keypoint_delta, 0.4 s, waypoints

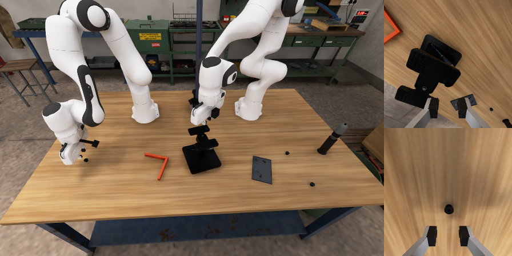R -549 705 547, 0 100 0, 6 0 -100, 32. L 80 540 623, 2 100 -1, 66 0 75, 28. Camera 770, 1 69 72, 100 -1 0

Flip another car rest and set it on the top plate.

R500500500 L500491500500499500500500500
